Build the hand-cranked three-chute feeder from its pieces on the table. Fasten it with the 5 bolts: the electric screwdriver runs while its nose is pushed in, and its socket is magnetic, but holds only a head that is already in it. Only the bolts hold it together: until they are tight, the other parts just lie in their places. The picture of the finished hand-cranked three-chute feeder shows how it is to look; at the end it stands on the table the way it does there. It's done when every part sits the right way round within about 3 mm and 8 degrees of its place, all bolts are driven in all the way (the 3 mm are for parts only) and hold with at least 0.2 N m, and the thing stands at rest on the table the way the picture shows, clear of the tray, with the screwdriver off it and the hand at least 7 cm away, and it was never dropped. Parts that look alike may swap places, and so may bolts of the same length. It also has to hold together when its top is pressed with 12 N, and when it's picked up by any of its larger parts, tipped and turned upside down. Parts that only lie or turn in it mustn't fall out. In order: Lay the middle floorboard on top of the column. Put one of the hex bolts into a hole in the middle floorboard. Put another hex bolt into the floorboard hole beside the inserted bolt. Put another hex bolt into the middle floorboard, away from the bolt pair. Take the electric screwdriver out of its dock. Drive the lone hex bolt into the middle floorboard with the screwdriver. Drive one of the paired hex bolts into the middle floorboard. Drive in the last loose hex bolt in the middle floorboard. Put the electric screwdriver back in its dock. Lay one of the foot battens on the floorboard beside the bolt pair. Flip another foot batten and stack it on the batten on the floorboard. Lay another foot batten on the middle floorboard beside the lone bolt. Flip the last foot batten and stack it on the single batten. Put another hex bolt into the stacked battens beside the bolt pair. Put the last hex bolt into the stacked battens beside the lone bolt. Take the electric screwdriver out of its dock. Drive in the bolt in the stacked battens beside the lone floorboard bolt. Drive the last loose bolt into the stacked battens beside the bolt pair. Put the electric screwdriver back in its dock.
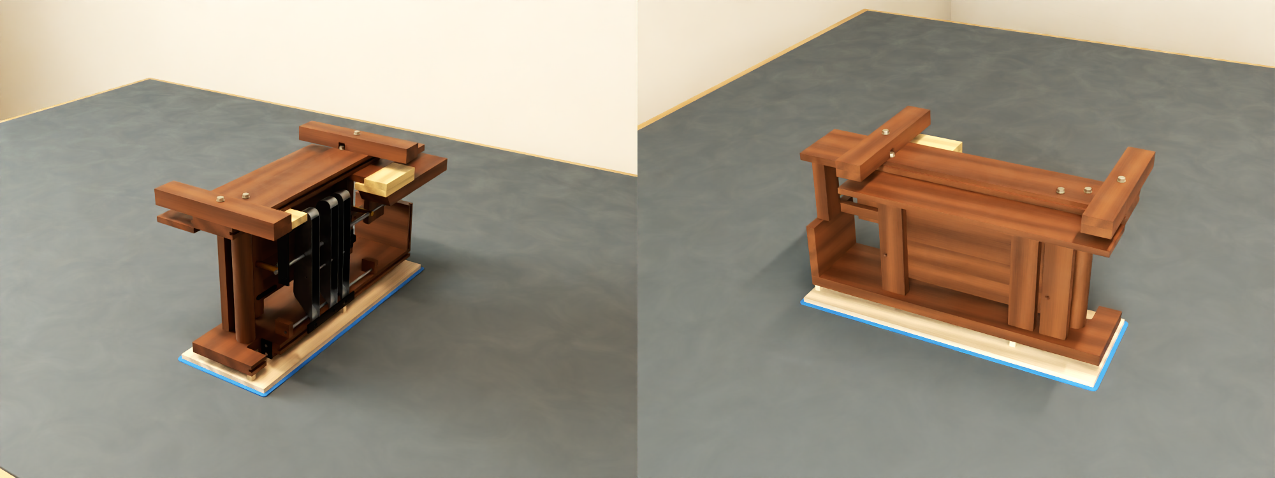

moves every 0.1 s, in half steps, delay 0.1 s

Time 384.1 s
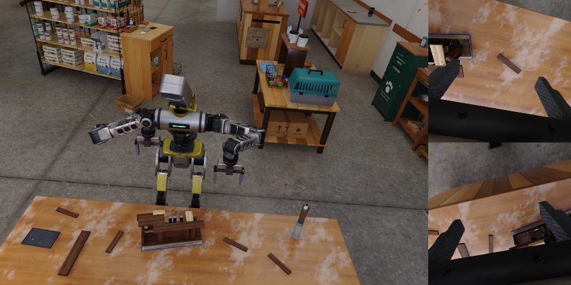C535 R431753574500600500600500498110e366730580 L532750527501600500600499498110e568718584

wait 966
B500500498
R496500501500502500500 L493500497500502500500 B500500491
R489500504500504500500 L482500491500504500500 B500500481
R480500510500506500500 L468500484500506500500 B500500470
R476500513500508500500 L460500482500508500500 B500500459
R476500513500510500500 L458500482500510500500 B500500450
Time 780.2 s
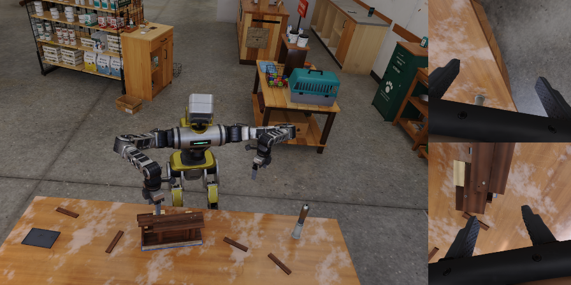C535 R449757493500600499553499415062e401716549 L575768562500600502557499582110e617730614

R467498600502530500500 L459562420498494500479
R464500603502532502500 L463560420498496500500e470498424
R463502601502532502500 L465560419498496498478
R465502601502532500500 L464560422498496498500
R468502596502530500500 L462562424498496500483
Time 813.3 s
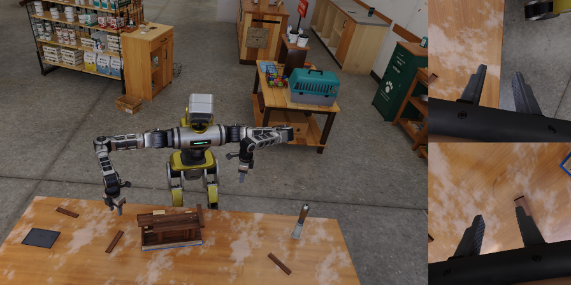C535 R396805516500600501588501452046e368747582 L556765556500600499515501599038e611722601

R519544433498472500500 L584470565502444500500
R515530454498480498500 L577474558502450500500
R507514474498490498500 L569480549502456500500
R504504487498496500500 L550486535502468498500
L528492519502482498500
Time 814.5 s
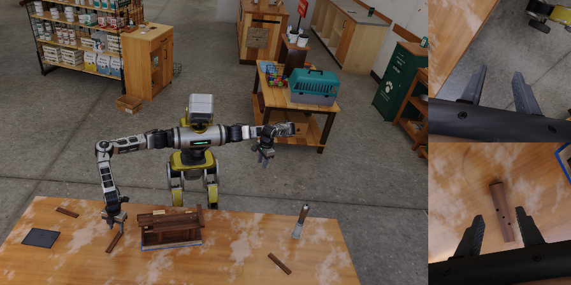C535 R400815501500600500596500472046e375742566 L580758575501600500460500592038e620732628

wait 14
R500508500
R500520500
R502540500
R504554501502500500500e506520489
R502552502 Le499494504
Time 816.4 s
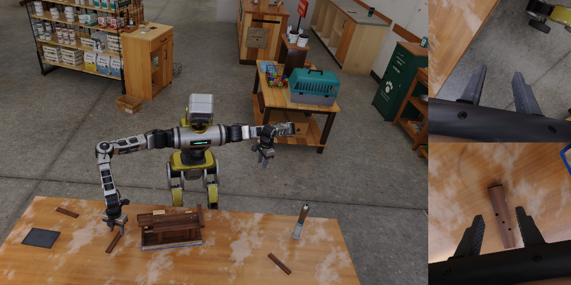C535 R400821501500600500596500473046e376743565 L580758575501600500460500592038e620732627

R500536500 L500498500
R500520500
R500512502
R500506500
hold
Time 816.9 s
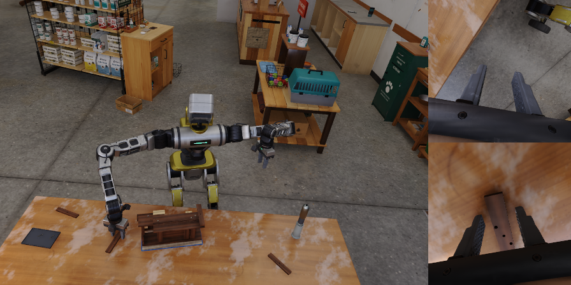C535 R401829501500600501596500473046e377745563 L581758575501600500460500592038e620731628

hold
R500500500500500500460
R500500500500500500460
R500500500500500500469
hold
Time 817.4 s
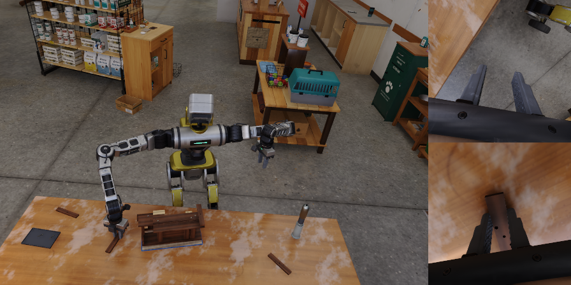C535 R401829501500600501596500473023e377745563 L581758575501600500460500592038e620731628

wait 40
R500496500
R500482502 L495500497498500502500
R502468502 L486500493497504507500
R505458503500502500500 L466498482491510514500
R506454507 L443498471484516522500
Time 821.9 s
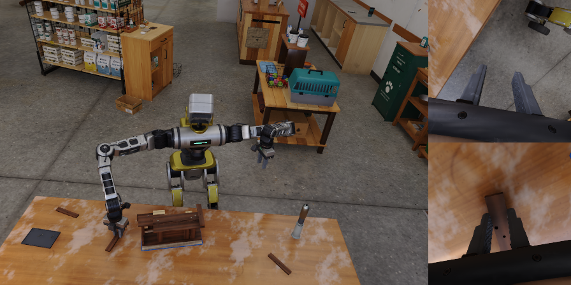C535 R401824501500600501596500472023e376744565 L578758574497600498462500593038e619731627

R514456528500504500500 L422496457479524529500
R522456547500508500500 L406496448477528535500
R524450567500510500500 L395494446473530540500
R526442580500512500500 L391490446471532540500e494496473
R533440583500512500500 L393488446471532540500
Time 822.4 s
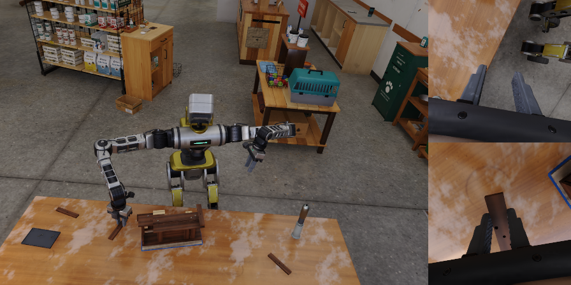C535 R405813511500600500594500467023e371745573 L558757562470594484481510598038e619730622

R539440580502512498500 L395488446471530540508
R548440574502512491500 L396492450472530542500
R557438570505514483500 L395492454472530542500
R569434558505514473500 L397490454472530542500e486518442
R580430543505514462500 L398492451471530540500
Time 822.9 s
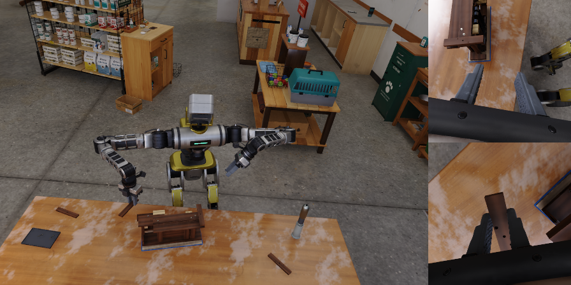C535 R418794533508600500589493455023e366750587 L526754548429567478503534594046e616733606

R584426532505514456500 L400492449471530540500
R583426526507514452500 L400490449472532542500
R582430520508512447500 L403488446471530540500
R580434512507510444500 L408490447473528540500
R576440503506508440500 L420490459477526535500
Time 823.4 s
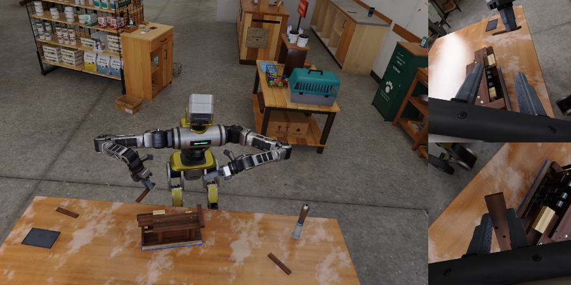C535 R438777541544590501575464444023e366751589 L502752536407535488511557581046e608745587

R574446493508506437500 L437492472481520528500e442562446
R571448488510504437500 L460494486487512517500
R568446482510504437500 L480498494494506509500
R565444481508504437500
R564444481508506437500
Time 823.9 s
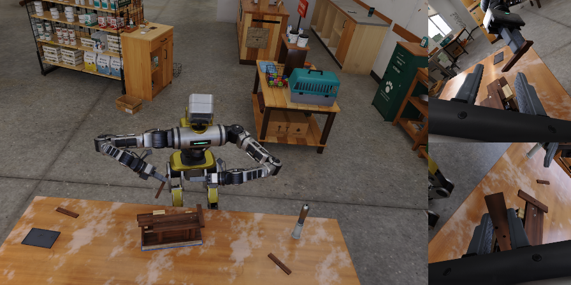C535 R457762540585553503543435437023e366751591 L487750529401514500510571570046e595759575

R564444481508506437500
R562446483508506437500
R551454481507506445500
R537464482506504458500
R524478485505504473500
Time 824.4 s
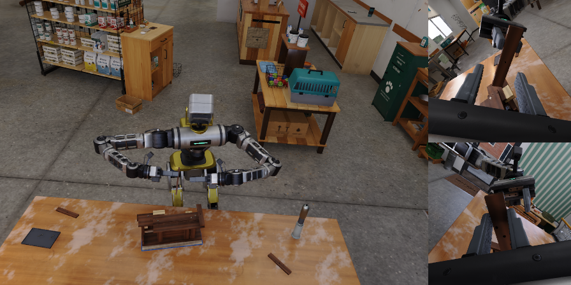C535 R475747535600497502499428431023e367748583 L487750529401513500510571570046e595759575

R511490492503504485500
R504496497
hold
hold
hold
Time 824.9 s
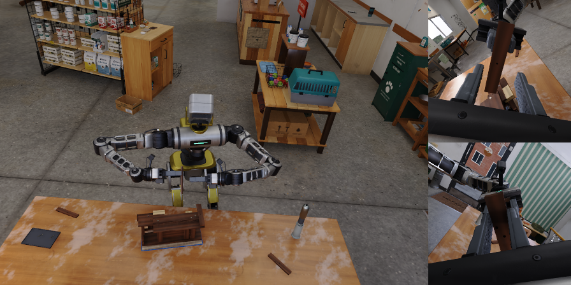C535 R477745534599488500491429430023e368748581 L487750529401513500510571570046e595759575

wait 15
L498498498
L487498498
L477500498
L465500497500502502500
L457502499
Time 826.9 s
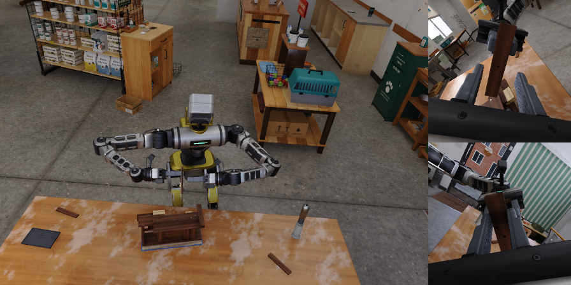C535 R477745534599488500491429430023e368748581 L483749529401513501510571570046e592759572

L463504499
L477502498
L487504498
L494504499
hold
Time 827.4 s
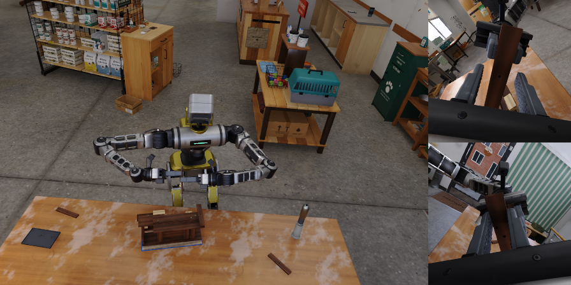C535 R477745534599488500491429430023e368748581 L476750528401512501510571570046e588759569

hold
L500500500500500500460
L500500500500500500460
L500500500500500500460
L498500500500500500477
hold
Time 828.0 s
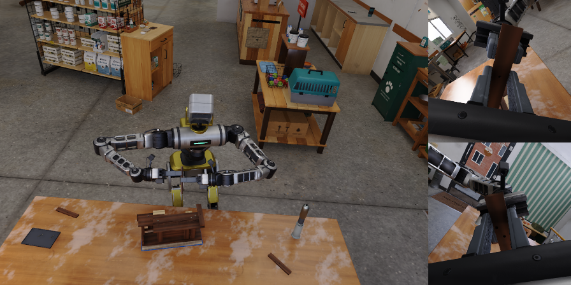C535 R477745534599488500491429430023e368748581 L476750528401512501510571570023e588759569

hold
L500500502
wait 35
R500500500500500500518
hold
hold
L500500498
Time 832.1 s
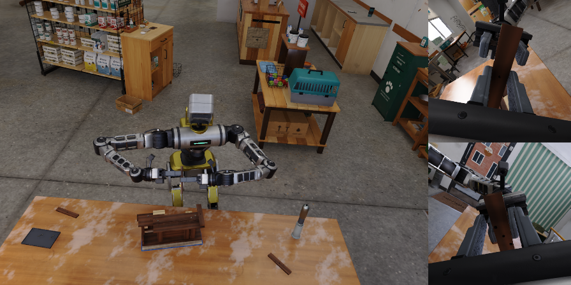C535 R477745534599488500491429430041e368748581 L476750529401512501510571570023e588759569

hold
R492502500
R480504500
R461506500
R445506501500500502500 L502500500
R450508504500500512500 L505504497498502492500
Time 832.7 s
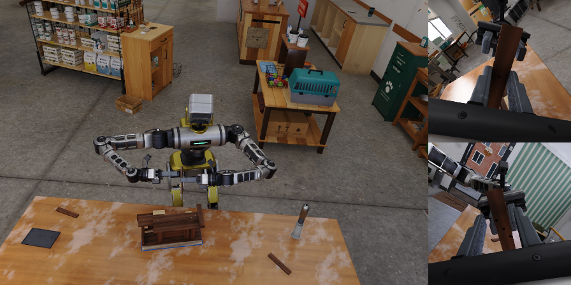C535 R471746534599488500491429430041e367749585 L476751528401512501510571570023e588759569

R468510504499500525500 L509510492495506485500
R476512505500498539500e499508515 L514522487490510471500
R475516505502500553500 L519534482487514458500
R468518504502502559500 L524540479486516450500
R466522505502502561500 L530542478483518446500
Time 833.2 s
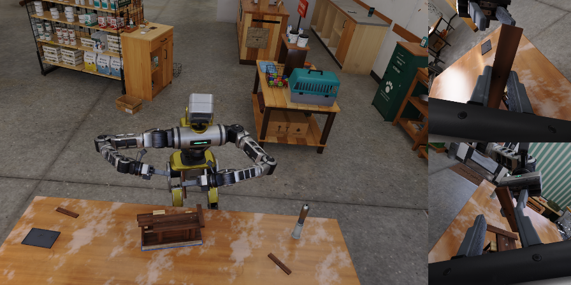C535 R462749535598521500515431430041e365752592 L480756525407537508533570563023e586751567

R464520505502502563500 L532540477483518446500
R462518506501502563500 L534538479483518446500
R460516506500500561500 L534538479483518444500e453438489
R458516506502500561500 L536536476481518445500
R458516506502502561500 L538534474481516447500
